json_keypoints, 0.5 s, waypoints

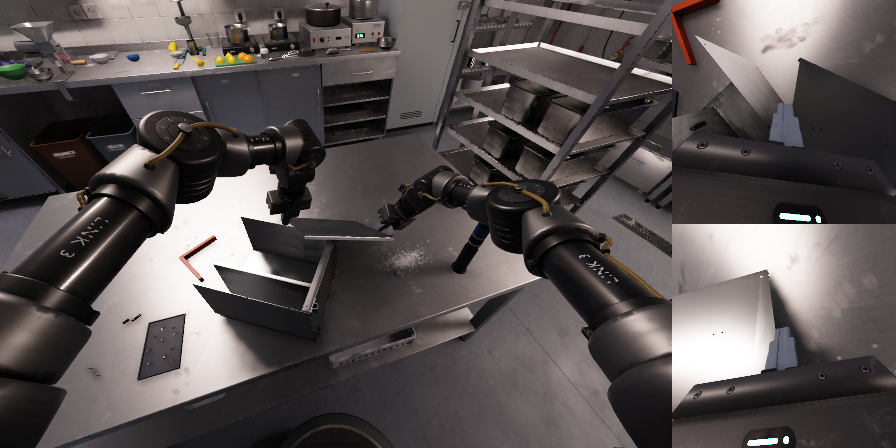R 719 -152 833, 21 45 -87, 28 -88 -38, 0. L 658 147 936, 14 26 -95, 41 -89 -18, 0. Base. Camera 130 0 1483, 68 0 -73, -1 -100 0
{"right": {"points": [693.1, -205.7, 936.9, 715.7, -143.4, 836.4, 721.3, -161.0, 828.7]}, "left": {"points": [640.7, 115.5, 1050.2, 661.7, 138.1, 933.8, 653.5, 156.0, 937.5]}, "base": [0.0, 0.0, 0.000]}

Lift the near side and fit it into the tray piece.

{"right": {"points": [691.9, -199.7, 939.7, 714.5, -137.4, 839.2, 720.1, -155.0, 831.5]}, "left": {"points": [640.7, 109.3, 1048.5, 661.7, 131.9, 932.1, 653.4, 149.8, 935.8]}}
